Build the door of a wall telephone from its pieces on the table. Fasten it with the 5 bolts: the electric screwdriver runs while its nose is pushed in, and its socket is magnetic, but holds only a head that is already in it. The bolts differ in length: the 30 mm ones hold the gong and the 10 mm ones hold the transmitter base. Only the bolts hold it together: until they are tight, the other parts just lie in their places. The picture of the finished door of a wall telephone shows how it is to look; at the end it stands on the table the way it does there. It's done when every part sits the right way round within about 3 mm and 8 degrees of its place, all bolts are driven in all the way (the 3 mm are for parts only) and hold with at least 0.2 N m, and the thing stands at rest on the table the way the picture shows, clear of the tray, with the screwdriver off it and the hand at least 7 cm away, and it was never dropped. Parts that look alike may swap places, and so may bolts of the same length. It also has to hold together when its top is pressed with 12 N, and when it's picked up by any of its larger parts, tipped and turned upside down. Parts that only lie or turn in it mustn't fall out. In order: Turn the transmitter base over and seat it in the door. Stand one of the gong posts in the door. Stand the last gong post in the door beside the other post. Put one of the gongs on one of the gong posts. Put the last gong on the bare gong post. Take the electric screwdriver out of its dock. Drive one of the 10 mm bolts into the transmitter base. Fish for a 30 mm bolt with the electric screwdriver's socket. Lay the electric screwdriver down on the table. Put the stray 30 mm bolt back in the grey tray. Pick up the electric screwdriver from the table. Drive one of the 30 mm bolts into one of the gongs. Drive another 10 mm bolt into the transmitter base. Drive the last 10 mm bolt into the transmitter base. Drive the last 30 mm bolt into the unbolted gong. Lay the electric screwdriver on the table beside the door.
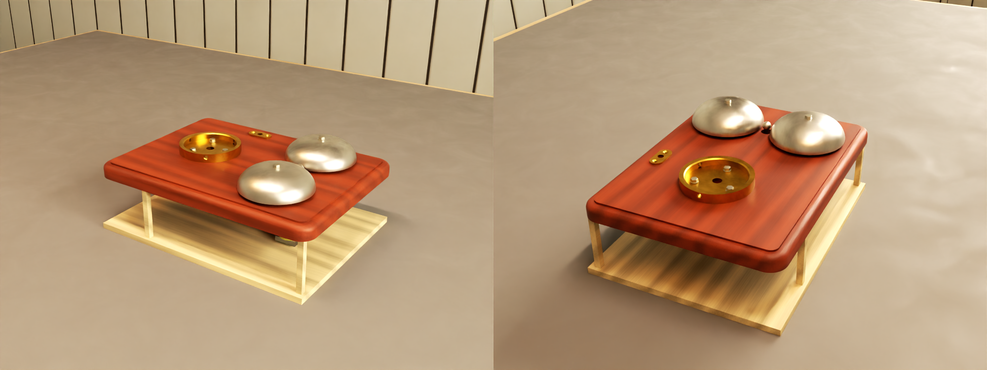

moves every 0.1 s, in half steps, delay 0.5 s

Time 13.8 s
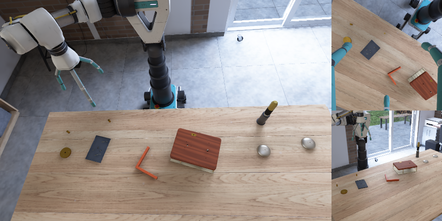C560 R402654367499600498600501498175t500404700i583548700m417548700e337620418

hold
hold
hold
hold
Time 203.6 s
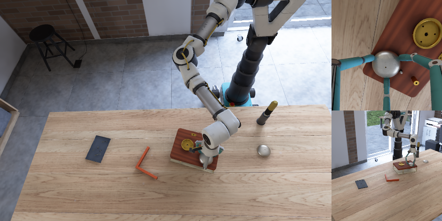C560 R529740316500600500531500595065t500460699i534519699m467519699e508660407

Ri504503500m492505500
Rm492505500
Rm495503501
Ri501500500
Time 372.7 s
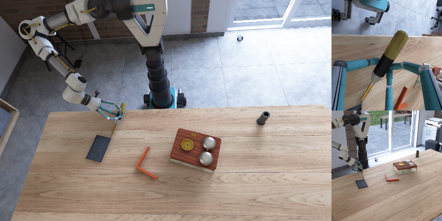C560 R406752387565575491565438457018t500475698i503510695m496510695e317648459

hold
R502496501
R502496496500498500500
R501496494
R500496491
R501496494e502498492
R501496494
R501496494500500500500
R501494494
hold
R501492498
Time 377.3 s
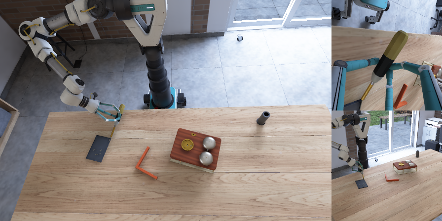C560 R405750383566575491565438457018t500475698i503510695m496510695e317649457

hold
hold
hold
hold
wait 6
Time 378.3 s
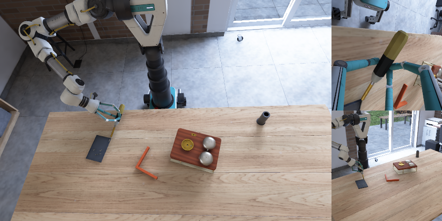C560 R405750383566575491565438457018t500475698i503510695m496510695e317649457

hold
hold
hold
hold
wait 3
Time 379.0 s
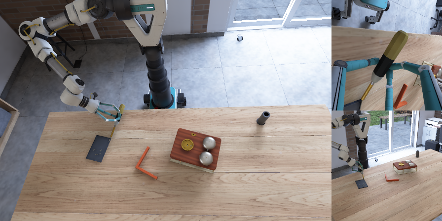C560 R405750383566575491565438457018t500475698i503510695m496510695e317649457

hold
hold
hold
hold
hold
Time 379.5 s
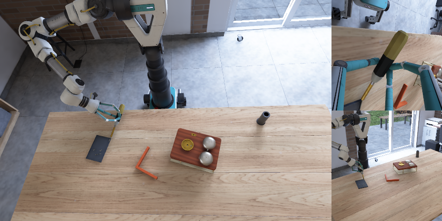C560 R405750383566575491565438457018t500475698i503510695m496510695e317649457

hold
hold
hold
hold
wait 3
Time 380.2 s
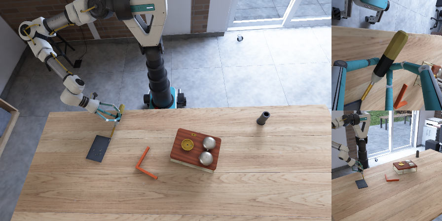C560 R405750383566575491565438457018t500475698i503510695m496510695e317649457

R504496500
hold
R505496498
hold
R505496498
hold
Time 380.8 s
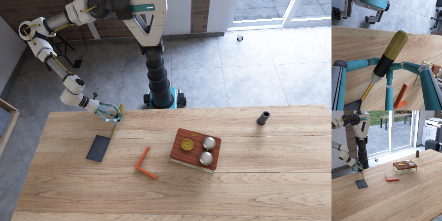C560 R405750383566575491565438457018t500475698i503510695m496510695e317649457

hold
hold
hold
hold
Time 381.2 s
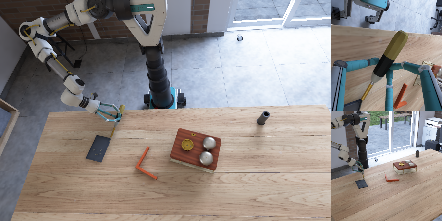C560 R405750383566575491565438457018t500475698i503510695m496510695e317649457

hold
hold
hold
hold
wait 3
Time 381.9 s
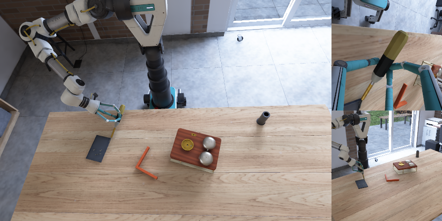C560 R406750382566575491565438457018t500475698i503510695m496510695e318650457

hold
hold
hold
hold
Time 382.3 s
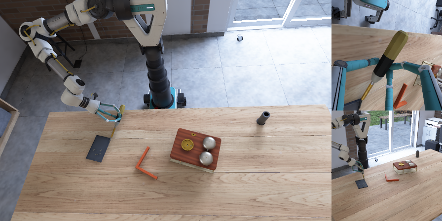C560 R406750382566575491565438457018t500475698i503510695m496510695e318650457

hold
hold
hold
hold
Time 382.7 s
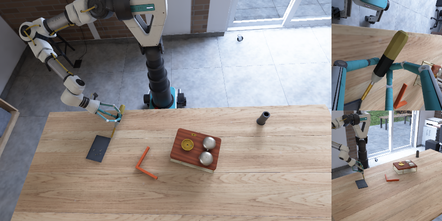C560 R406750382566575491565438457018t500475698i503510695m496510695e318650457

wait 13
R501496503
R499496502
hold
R497496501
R497496501
R497496503
R497496503
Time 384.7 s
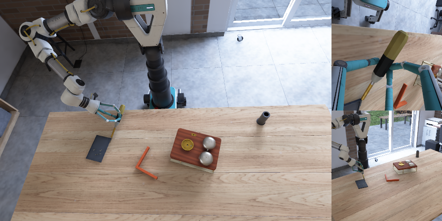C560 R406750382566575491565438457018t500475698i503510695m496510695e318650457

R497498503
R497498503
hold
R498496504
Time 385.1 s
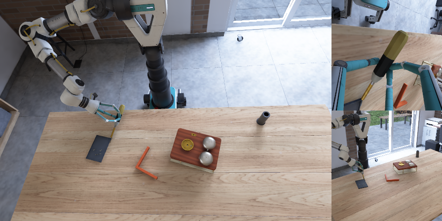C560 R405750382566575491565437457018t500475698i503510695m496510695e317649457

hold
R499496502
hold
hold
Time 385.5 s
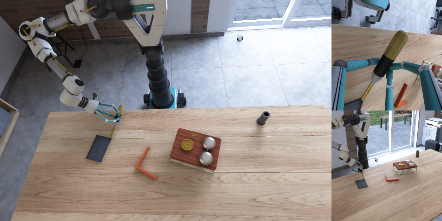C560 R404751382566575491566437458018t500475698i503510695m496510695e317649457

hold
hold
hold
hold
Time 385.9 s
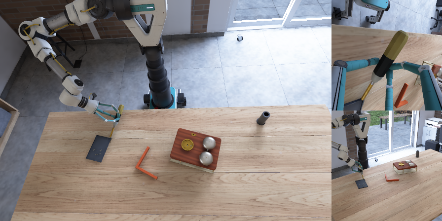C560 R404751382566575491565438457018t500475698i503510695m496510695e317649457

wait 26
R503494503
R503492503
R504490506
R506488507
R511488509
R517488512
R524492515
R526494516
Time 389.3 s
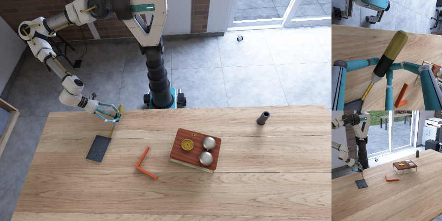C560 R404750383566575491565438457018t500475698i503510695m496510695e317649457

R524496515500502500500
R521496512
hold
hold
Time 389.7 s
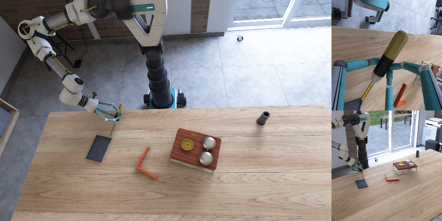C560 R405749384566575491565438457018t500475698i503510695m496510695e317648458

hold
hold
hold
hold
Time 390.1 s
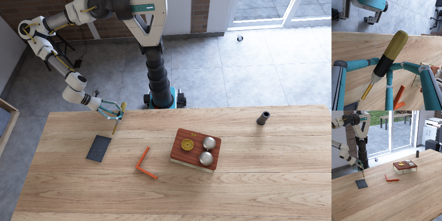C560 R408749385566575491565438457018t500475698i503510695m496510695e317648458

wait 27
R503496499
R504498495
R505500489499502502500
R506502483
R507502481499504502500
R505502480
R503502484
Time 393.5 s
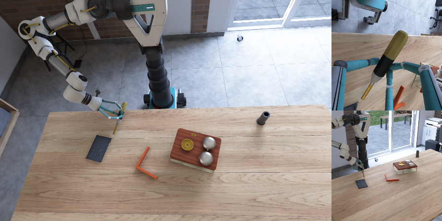C560 R409749386566575491565437457018t500475698i503510695m496510695e317648458

R503502488
R502504492
R501504494
R500504496
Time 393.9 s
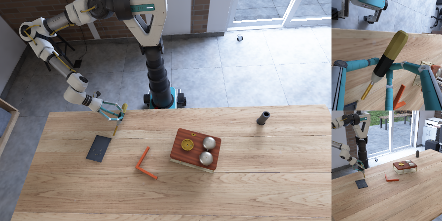C560 R409749383565575490565438456018t500475698i503510695m496510695e318650457

R499502497
hold
hold
hold
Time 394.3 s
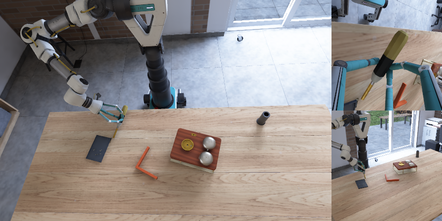C560 R410750381565575489565438456018t500475698i503510695m496510695e318652456

hold
hold
hold
hold
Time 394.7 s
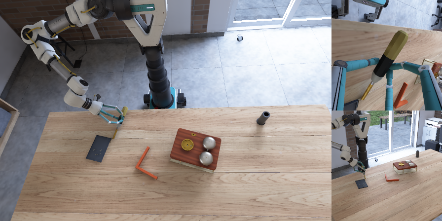C560 R409752380565575489565438456018t500475698i503510695m496510695e318652455

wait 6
R501496503
R498496504
hold
R498496504
R498496504
hold
hold
R503496503
R506496505
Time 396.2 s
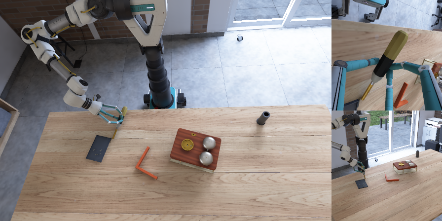C560 R409752380565575489565438456018t500475698i504510695m496510695e318652455

R507496510
R503496512
R500496515
R494496513
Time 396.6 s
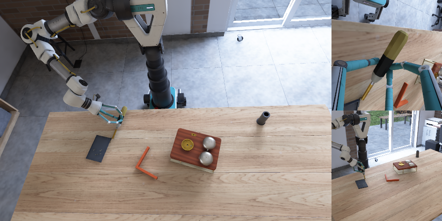C560 R408752380565575489565438456018t500475698i504510695m496510695e318652456

R491496511
hold
R494496504
hold
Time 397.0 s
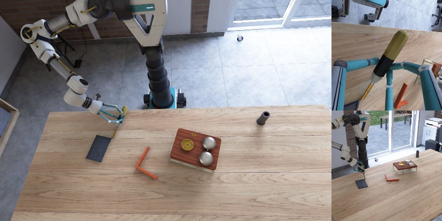C560 R409752381565575489565438456018t500475698i503510695m496510695e318652456

hold
hold
hold
hold
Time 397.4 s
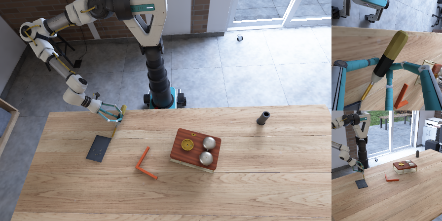C560 R407751383565575489565438456018t500475698i503510695m496510695e318650457

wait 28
R506498501
R509498500
R513500500
R514498498
R514498493
R510496492498500499500
